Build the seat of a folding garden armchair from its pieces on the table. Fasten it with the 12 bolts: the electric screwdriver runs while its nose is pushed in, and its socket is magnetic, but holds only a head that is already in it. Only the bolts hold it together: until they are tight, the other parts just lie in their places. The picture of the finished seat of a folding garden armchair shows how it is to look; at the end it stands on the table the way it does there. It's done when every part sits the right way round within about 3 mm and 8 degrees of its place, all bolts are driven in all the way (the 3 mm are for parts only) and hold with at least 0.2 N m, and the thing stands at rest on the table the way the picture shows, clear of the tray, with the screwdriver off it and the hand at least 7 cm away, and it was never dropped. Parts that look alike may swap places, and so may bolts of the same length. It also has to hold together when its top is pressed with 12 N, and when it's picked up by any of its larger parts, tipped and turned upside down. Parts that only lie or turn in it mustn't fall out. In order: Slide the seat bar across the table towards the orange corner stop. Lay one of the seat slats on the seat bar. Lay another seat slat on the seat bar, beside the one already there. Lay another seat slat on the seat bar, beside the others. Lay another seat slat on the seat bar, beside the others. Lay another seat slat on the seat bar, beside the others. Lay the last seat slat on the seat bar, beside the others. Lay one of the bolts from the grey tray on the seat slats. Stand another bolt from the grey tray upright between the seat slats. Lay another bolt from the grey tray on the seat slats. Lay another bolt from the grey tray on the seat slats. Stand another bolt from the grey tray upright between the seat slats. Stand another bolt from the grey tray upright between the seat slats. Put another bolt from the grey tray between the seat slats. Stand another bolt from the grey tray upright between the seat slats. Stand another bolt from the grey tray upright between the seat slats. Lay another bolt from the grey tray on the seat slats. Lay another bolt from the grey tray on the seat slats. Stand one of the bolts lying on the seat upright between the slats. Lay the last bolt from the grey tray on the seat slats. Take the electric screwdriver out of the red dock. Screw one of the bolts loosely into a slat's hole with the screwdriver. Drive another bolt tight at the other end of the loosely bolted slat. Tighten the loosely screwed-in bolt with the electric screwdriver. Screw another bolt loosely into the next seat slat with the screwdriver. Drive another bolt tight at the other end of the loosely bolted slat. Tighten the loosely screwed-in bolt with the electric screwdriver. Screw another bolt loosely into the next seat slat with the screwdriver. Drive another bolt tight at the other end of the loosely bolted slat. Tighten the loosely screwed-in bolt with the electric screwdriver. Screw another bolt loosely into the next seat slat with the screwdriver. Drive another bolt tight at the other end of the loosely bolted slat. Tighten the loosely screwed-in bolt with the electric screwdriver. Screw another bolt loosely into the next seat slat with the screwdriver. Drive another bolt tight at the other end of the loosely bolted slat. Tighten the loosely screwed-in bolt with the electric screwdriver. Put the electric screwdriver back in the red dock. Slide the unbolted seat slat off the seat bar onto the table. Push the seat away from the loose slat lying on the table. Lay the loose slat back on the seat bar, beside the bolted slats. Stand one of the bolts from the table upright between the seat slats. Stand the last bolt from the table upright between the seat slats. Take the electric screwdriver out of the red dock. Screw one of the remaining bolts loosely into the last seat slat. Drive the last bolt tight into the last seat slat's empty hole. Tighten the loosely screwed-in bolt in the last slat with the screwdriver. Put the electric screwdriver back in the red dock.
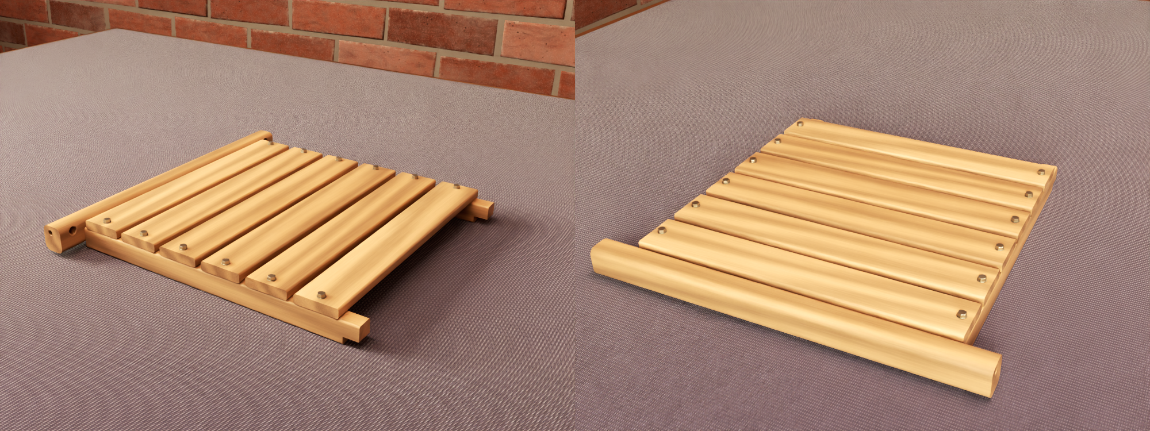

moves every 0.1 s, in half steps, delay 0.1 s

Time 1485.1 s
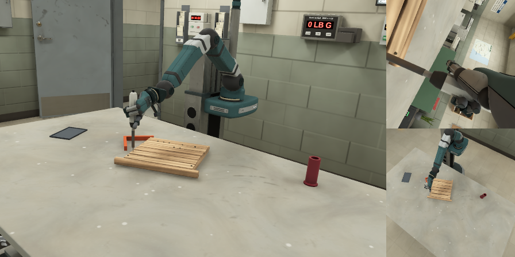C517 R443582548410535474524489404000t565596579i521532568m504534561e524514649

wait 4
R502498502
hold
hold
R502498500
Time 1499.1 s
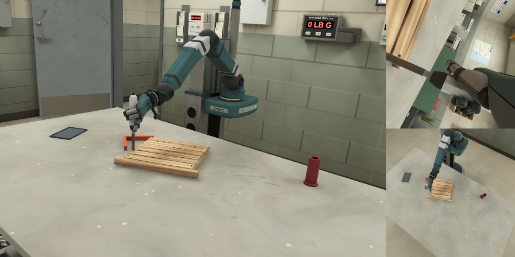C517 R443585547410535473524489404000t565596579i521532568m504534561e524516648

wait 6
R500500502
R500502502
R500506500
R500508500
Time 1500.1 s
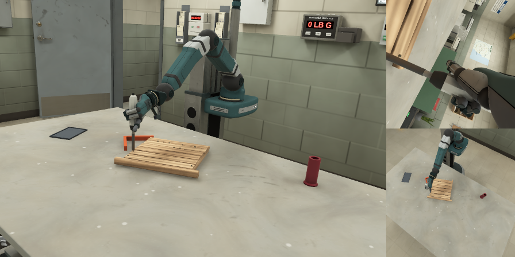C517 R443585547410535473524489404000t565596579i521532568m504534561e524516648

R500512500
R500512500
hold
R500510500
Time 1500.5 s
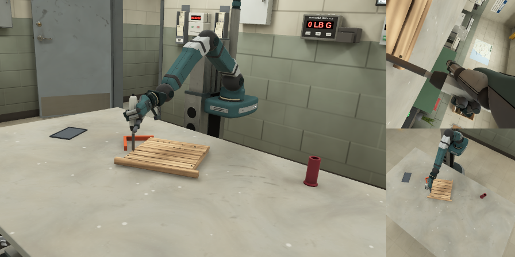C517 R443586547410535473524489404000t565596579i521532568m504534561e523516647

hold
hold
R500508502
hold
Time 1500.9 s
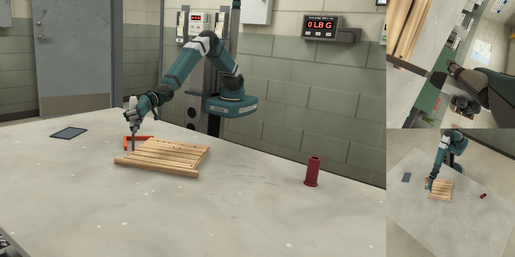C517 R443586547410535473524489404000t565596579i521532568m504534561e523516647

hold
hold
hold
hold
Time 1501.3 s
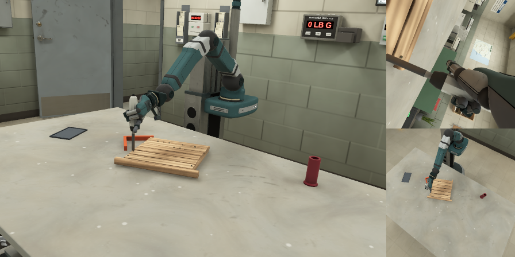C517 R443586547410535473524489404000t565596579i521532568m504534561e523516647

hold
hold
hold
R500508500
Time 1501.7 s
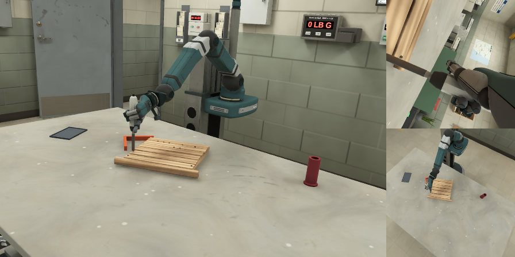C517 R443586547410535473524489404000t565596579i521532568m504534561e523516647

hold
hold
R500508500
hold
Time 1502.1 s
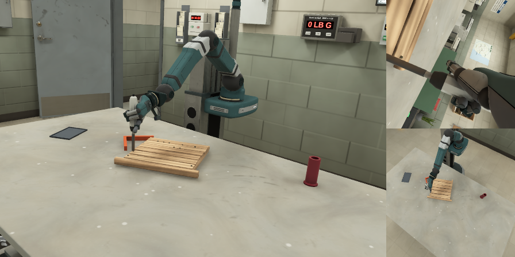C517 R443586547410535473524489404000t565596579i521532568m504534561e523516647

hold
hold
R500508502
hold
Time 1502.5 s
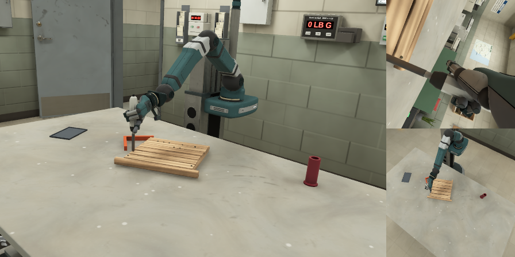C517 R443586547410535473524489404000t565596579i521532568m504534561e523517647

hold
R500506500
R500502502
R500498502
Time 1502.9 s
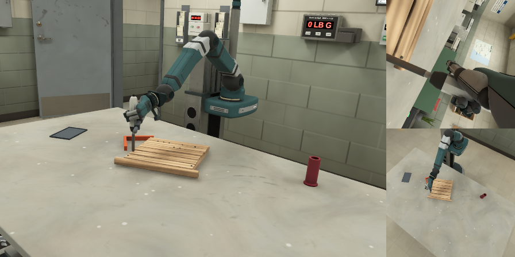C517 R443586547410535473524489404000t565596579i521532568m504534561e523516647

R500498502
hold
R500498502
hold
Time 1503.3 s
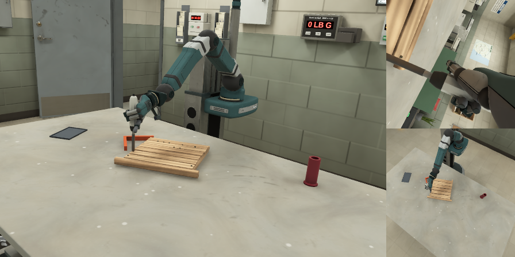C517 R443586547410535473524489404000t565596579i521532568m504534561e523516647

hold
hold
hold
hold
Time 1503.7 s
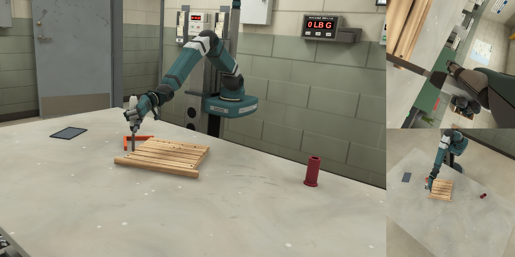C517 R443586547410535473524489404000t565596579i521532568m504534561e523516647

hold
hold
hold
hold
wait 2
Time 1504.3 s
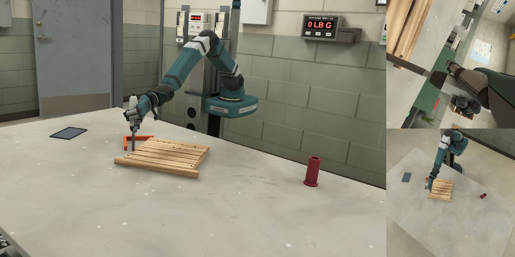C517 R443586547410535473524489404000t565596579i521532568m504534561e523516647

hold
hold
hold
hold
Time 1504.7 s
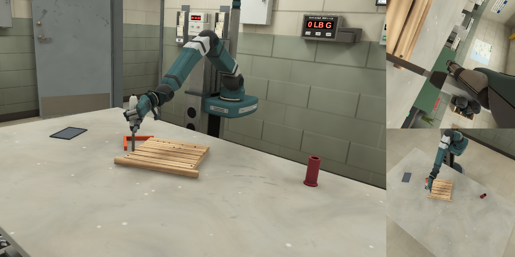C517 R443586547410535473524489404000t565596579i521532568m504534561e523516647

hold
hold
hold
hold
hold
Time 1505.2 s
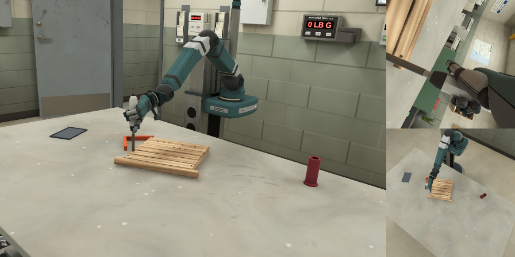C517 R443586547410535473524489404000t565596579i521532568m504534561e523516647

hold
hold
hold
hold
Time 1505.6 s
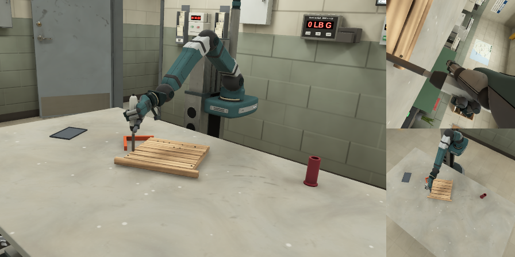C517 R443586547410535473524489404000t565596579i521532568m504534561e523516647

hold
hold
hold
hold
hold
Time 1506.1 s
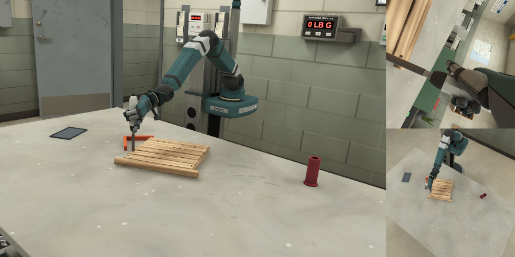C517 R443586547410535473524489404000t565596579i521532568m504534561e523516647

hold
hold
hold
hold
hold
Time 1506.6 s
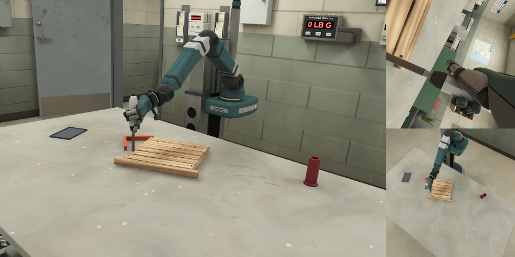C517 R443586547410535473524489404000t565596579i521532568m504534561e523516647

hold
hold
hold
hold
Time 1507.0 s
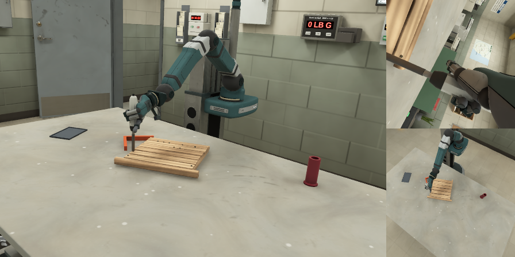C517 R443586547410535473524489404000t565596579i521532568m504534561e523516647

hold
hold
hold
hold
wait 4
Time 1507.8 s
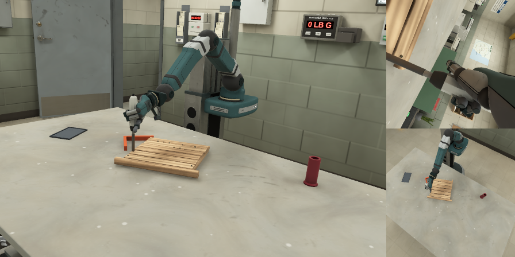C517 R443586547410535473524489404000t565596579i521532568m504534561e523516647

hold
hold
hold
hold
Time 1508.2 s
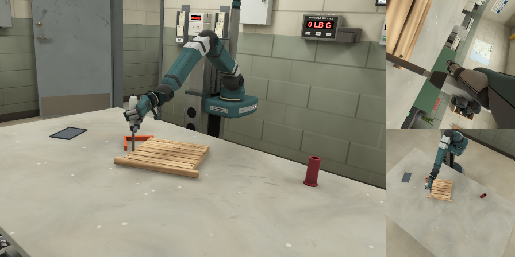C517 R443586547410535473524489404000t565596579i521532568m504534561e523516647

hold
hold
hold
hold
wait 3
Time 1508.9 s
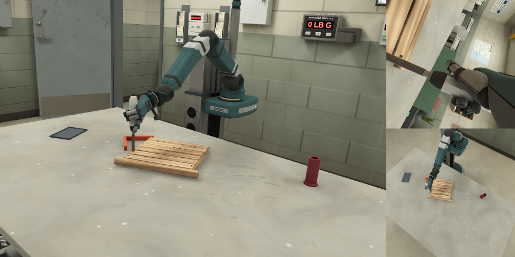C517 R443586547410535473524489404000t565596579i521532568m504534561e523516647

hold
hold
hold
hold
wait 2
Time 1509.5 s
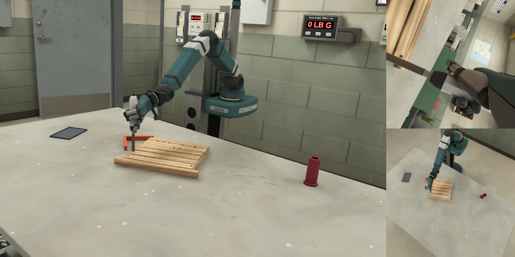C517 R443586547410535473524489404000t565596579i521532568m504534561e523516647

hold
hold
hold
hold
hold
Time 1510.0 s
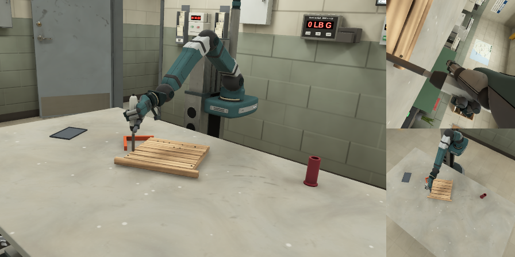C517 R443586547410535473524489404000t565596579i521532568m504534561e523516647

hold
hold
hold
hold
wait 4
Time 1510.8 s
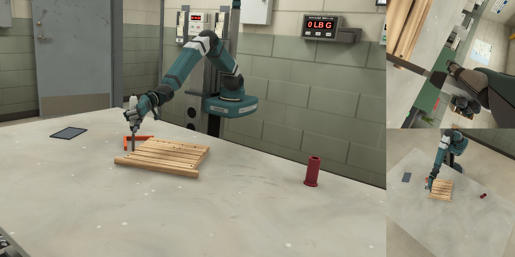C517 R443586547410535473524489404000t565596579i521532568m504534561e523516647

hold
hold
hold
hold
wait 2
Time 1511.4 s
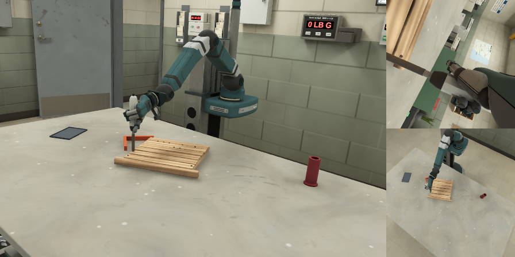C517 R443586547410535473524489404000t565596579i521532568m504534561e523516647

hold
hold
hold
hold
hold
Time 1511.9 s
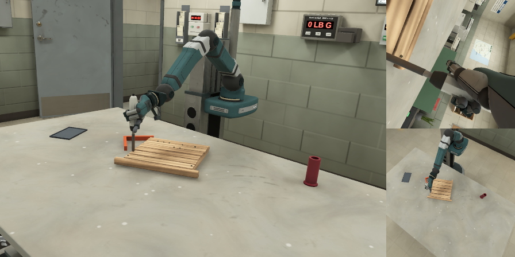C517 R443586547410535473524489404000t565596579i521532568m504534561e523516647

hold
hold
hold
hold
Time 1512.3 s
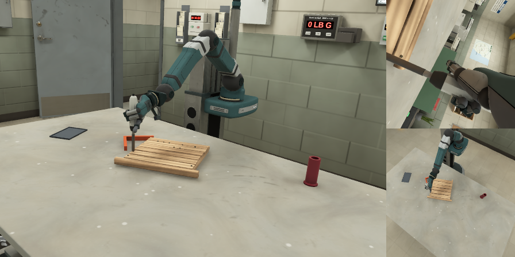C517 R443586547410535473524489404000t565596579i521532568m504534561e523516647

hold
hold
hold
R506498492506496504500
R516498476518492510500
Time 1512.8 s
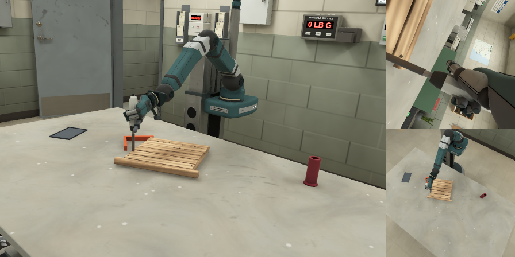C517 R443586547410534473524489404000t565596579i521532568m504534561e523516647

R524500466526486516500
R526504464528484518500
R526506464530484518500
R526508464530484516500
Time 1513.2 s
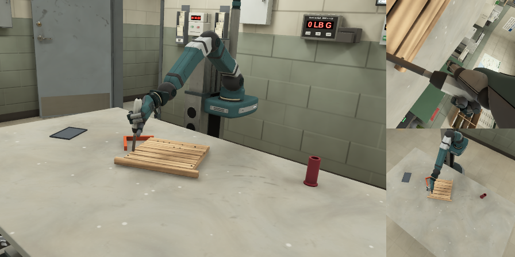C517 R447586541409529470533510406000t565596579i521532568m504534561e525517645

R526510466530482516500
R526512468530482516500
R524514468530482514500
R522516470530482512500
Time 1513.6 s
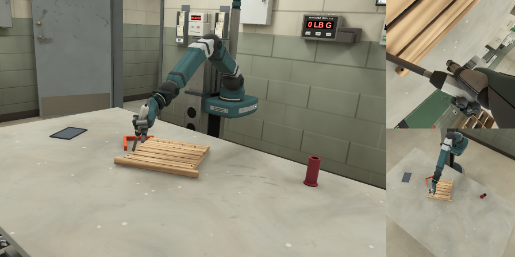C517 R452587533410525465542534416000t565596579i521532568m504534561e527520642

R518504480522488508500
R510484496506496502500
R504464512488506494500
R500460528476512490500
